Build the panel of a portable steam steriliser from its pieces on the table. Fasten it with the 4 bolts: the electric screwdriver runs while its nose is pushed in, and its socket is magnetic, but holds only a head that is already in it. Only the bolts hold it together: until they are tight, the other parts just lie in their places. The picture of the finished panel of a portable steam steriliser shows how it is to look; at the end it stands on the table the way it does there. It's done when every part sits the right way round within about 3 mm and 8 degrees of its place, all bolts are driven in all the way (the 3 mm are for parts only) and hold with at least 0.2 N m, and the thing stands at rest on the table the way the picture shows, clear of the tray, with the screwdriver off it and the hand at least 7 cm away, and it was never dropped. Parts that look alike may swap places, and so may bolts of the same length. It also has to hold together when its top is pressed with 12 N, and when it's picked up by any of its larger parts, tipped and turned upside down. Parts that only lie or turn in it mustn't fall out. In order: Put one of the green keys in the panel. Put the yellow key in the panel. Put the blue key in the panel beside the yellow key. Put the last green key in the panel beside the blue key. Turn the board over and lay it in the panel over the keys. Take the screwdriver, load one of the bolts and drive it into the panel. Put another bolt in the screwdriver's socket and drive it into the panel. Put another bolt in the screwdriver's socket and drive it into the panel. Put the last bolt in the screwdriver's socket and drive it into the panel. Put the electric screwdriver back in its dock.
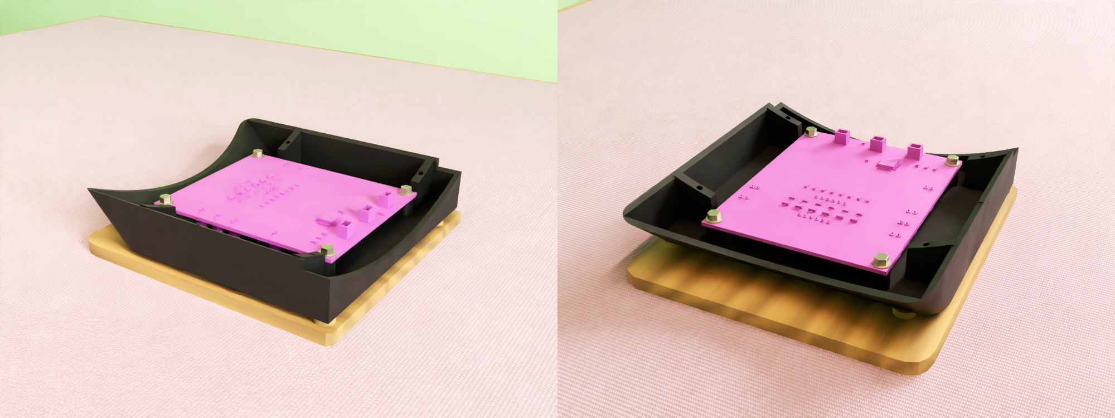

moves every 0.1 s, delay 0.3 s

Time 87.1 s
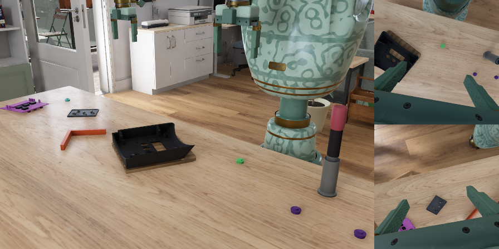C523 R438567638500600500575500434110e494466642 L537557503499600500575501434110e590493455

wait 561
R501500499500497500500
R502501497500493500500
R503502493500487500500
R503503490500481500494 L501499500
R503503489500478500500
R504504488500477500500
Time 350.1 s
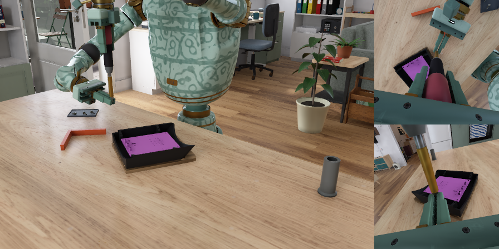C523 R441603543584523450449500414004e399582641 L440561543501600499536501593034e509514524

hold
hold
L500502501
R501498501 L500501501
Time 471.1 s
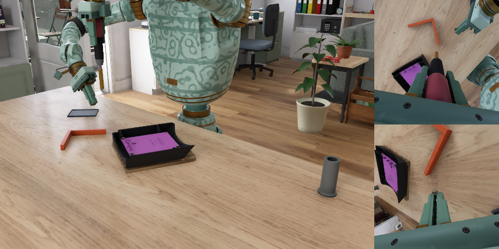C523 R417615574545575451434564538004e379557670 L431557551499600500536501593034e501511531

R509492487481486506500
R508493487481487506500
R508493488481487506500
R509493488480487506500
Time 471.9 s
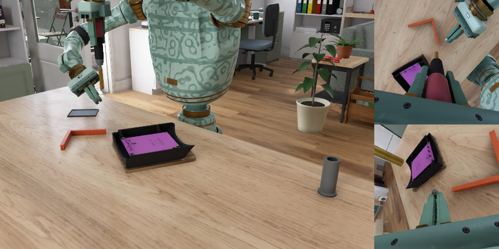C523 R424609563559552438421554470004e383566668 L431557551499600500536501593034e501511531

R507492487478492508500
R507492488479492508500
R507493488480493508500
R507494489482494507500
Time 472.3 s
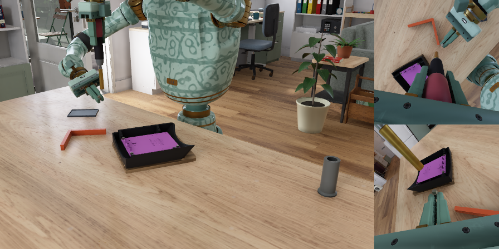C523 R428606557563538432422531445004e387573666 L431557551499600500536501593034e501511531

R506495492487495506500
R504497495492497504500
hold
R502499500499500500500
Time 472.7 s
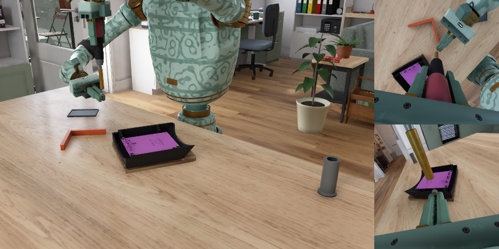C523 R431603552567525430427505432004e392581663 L431557551499600500536501593034e501511531

R501499501
hold
hold
hold
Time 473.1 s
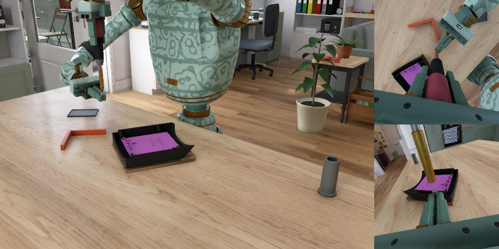C523 R431603551568523430428500431004e393582661 L431557551499600500536501593034e501511531

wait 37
L500499501
L500501502
L500503503
L499506504
L499507503
L499506502
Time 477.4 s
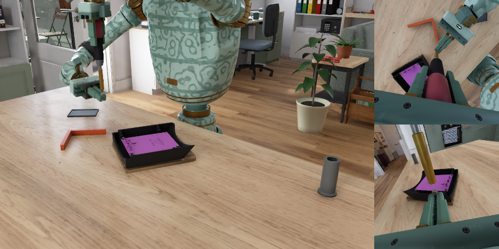C523 R431603552568523430428500431004e393582662 L431557552499600500536501593034e501511531

L500505501
L501504501
L501502500
L500503500
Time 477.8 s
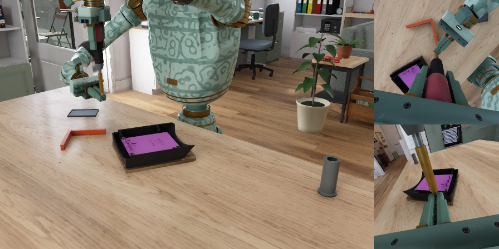C523 R431603552568523430428500431004e393582662 L430561552499600500536501593034e500513531

L500503500
L501503501
hold
hold
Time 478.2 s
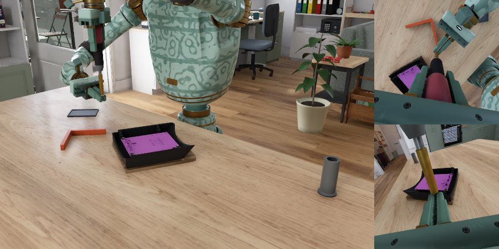C523 R431603552567524430428500431004e393582662 L430562552499600500536501593034e500514530

hold
hold
L501500500
L500498501
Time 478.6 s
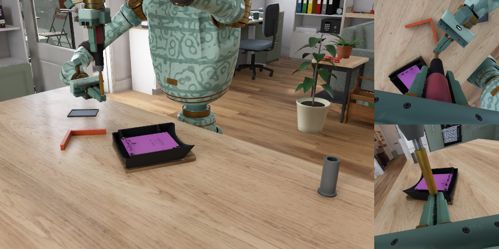C523 R431603551567524430428500431003e393582661 L430562553499600500536500593034e500514530

L500498501
hold
hold
R501498500 L501500501
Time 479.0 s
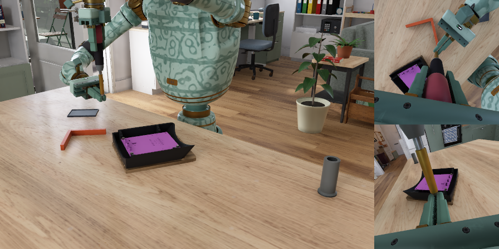C523 R431603552567524430428500431004e393582662 L430561552499600499536501593034e500513530

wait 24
L500499501
hold
L500497502
L500496502
hold
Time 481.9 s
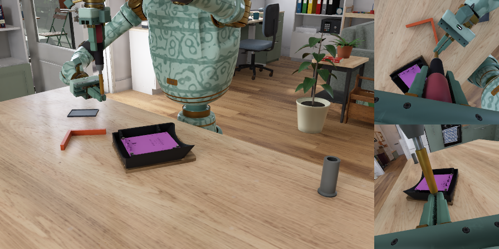C523 R431603551567523430428500431004e393582662 L430561552499600499536501593034e500513531

L500497500
hold
hold
hold
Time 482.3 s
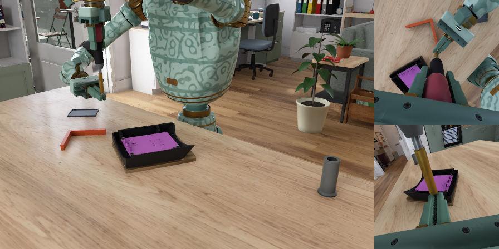C523 R431602551568523430428500431004e393582661 L430561553499600500536501593034e500513531

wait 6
L501498500
L501497500
L501495501
L501493502
L500491502
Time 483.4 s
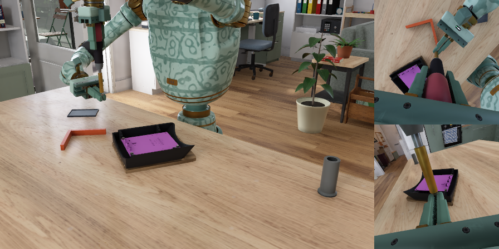C523 R431602551568523430428500431004e393582662 L430560553499600500536501593034e500513531

L500490501
L500490500
L500492500
L500494500
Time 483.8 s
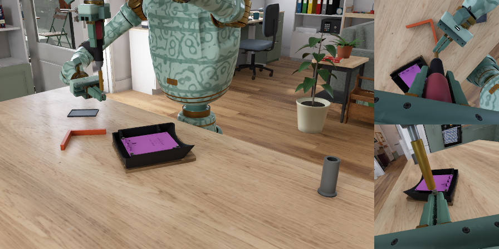C523 R431602551568523430428500431004e393582662 L430558553499600500536501593034e499511531

hold
hold
L501499501
hold
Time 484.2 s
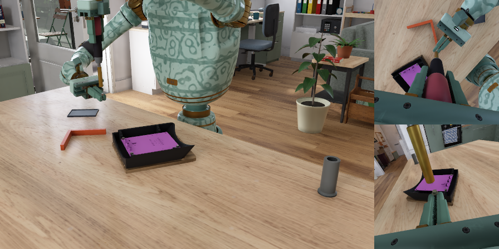C523 R431602551568523430428500431004e393582662 L430555553499600500536501593034e499509532

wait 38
L501501500
L502504500
L503506499
L502507499
L502507499
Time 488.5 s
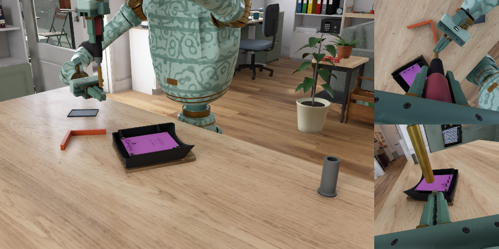C523 R431602551568523430428500431004e393582662 L430555553499600500536501593034e499510532

L501507499
L501505500
L500504500
L500503501
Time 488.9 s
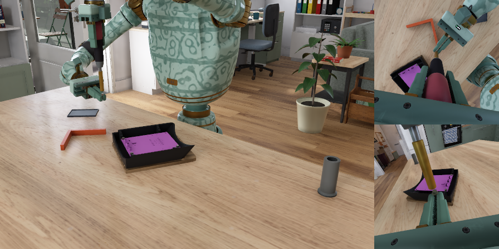C523 R431602551568523430428500431004e393582662 L431559552499600499536501593034e500512531

L500502501
L500503501
L500504501
hold
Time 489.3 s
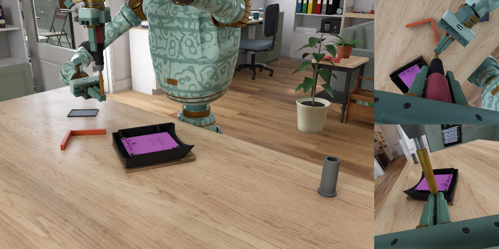C523 R431603552567523430428500431004e393582662 L431562552499600500536501593034e500513530

L501502501
hold
hold
hold
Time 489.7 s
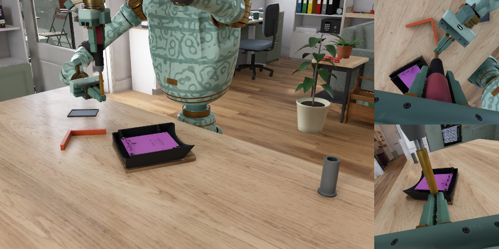C523 R431603551567524430428500431003e393582662 L430562552499600499536501593034e500514530

L501499501
L501497501
L501497501
L500497501
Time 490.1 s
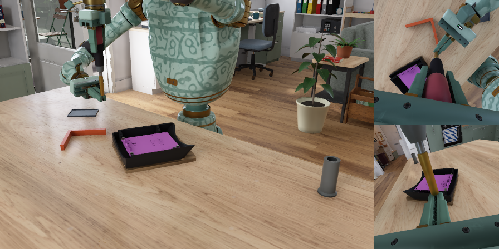C523 R431603551567523430428500431003e393582662 L431563552499600499536501593034e500514530

Le499503500
hold
hold
hold
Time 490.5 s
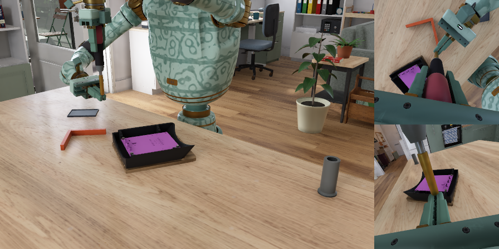C523 R431602551568523430428500431003e393582661 L431562552499600499536501593034e500513530

hold
hold
hold
hold
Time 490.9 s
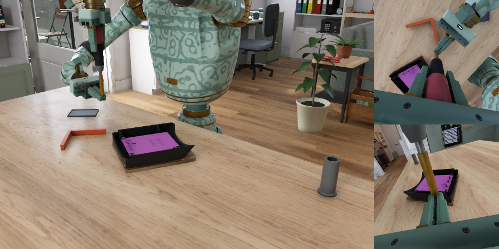C523 R431602551568523430428500431003e393582662 L430562552499600499536501593034e500514530

hold
hold
hold
hold
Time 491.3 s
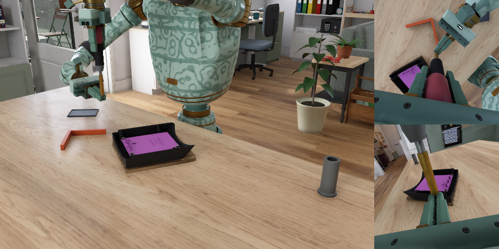C523 R431602551568523430428500431003e393582662 L430562552499600499536501593034e500514530

hold
hold
hold
hold
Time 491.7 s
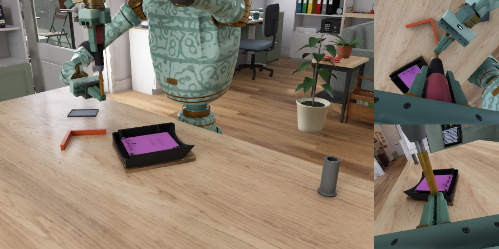C523 R431602551568523430428500431003e393582662 L430562552499600499536501593034e500514530

hold
hold
L501498501
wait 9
L501498500501500500500
hold
hold
R500500501500500500514
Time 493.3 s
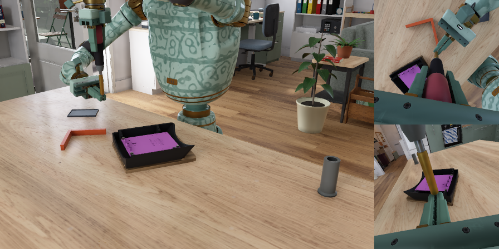C523 R431602551568523430428500431003e393582662 L431562552499600499536501593034e500514530

R500500501500500500509
hold
R501499500
L500497501
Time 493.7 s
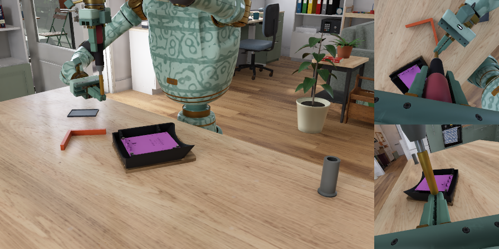C523 R431602552568523430428500430005e393582662 L431562552499600500536501593034e500514530

L500494501
R499499502 L504493499
R497498505 L512494496
R494497511501500501500 L524498493
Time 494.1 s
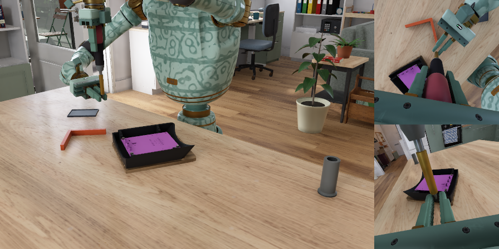C523 R431602552568523430428500431012e393582662 L431562552499600500536500593034e500514530

R489497518504500504500 L536506491
R486498525508500507500 L543513490
R487501532512500511500 L546517488500500499500
R489503536515499514500 L547518486
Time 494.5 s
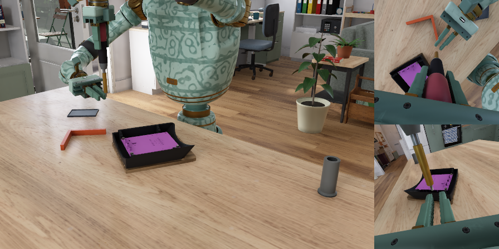C523 R430602554567524430428500431012e392581664 L436560551499600500536501593034e505513527

R490505538518499516500 L547517485
R489505538518499517500 L546517484
R489504538517500516500 L545516484
R491503534516500514500 L543516486
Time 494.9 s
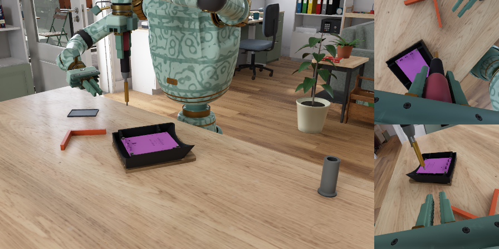C523 R424602567562545436428500431012e385569673 L455567545498600500536501593034e523518517

R494501525512500510500 L541517488
R498501514507499506500 L534518490
R500501506 L522518493
L510516497
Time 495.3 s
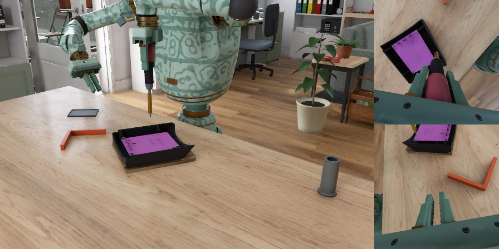C523 R419604583547573451428500431012e380556680 L475575539498600500536501593034e543523513

L503512500
L501506500
hold
hold
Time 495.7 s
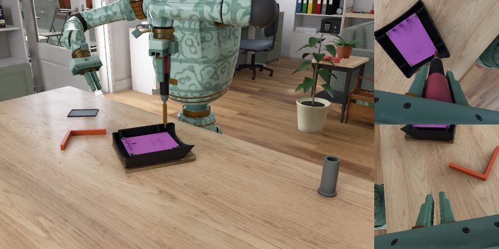C523 R418605586544578455428500430012e380554681 L485583536499600500536500593034e555528513

L500499501
hold
hold
hold
hold
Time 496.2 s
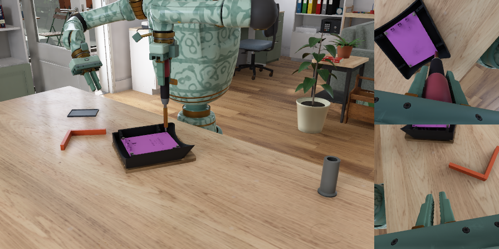C523 R418605586544578455428500430012e380554681 L485585536499600500536500593034e555529513

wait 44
L500499499
L500500499
L501501499
L501501499
L500501500
hold
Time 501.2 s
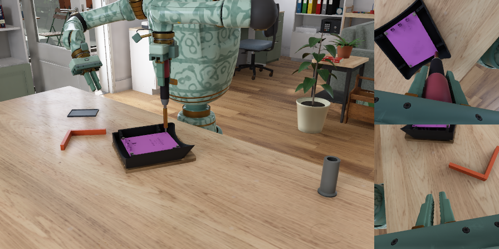C523 R418605586544578456428500430012e380554681 L485586535499600500536500593034e555529513

hold
L500499500
hold
hold
hold
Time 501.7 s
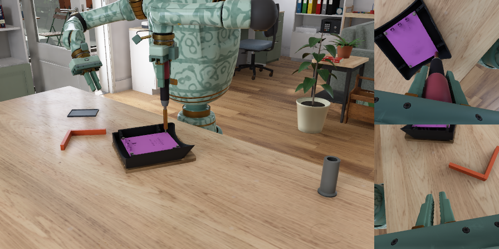C523 R418605586544578456428500430012e380554681 L485587535499600500536500593034e555530513

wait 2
L500500501
L500503501
L500505501
L500505500
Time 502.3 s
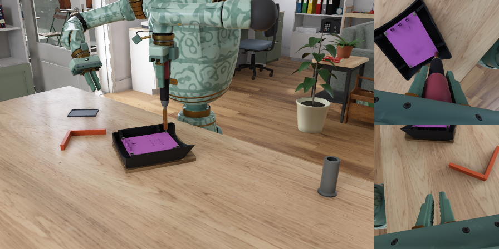C523 R418605586544578455428500430012e380554681 L485587535499600500536500593034e555530513

L501504500
L501505501
L500506501
L500504500
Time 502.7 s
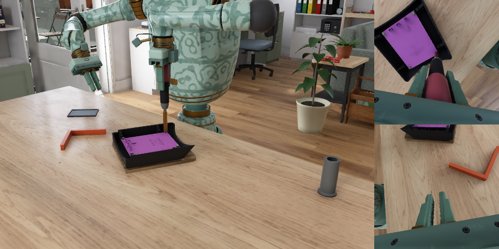C523 R418605586544578455428500430012e380554681 L485589535499600500536500593034e554531513

hold
R500499500 L501504500
hold
hold
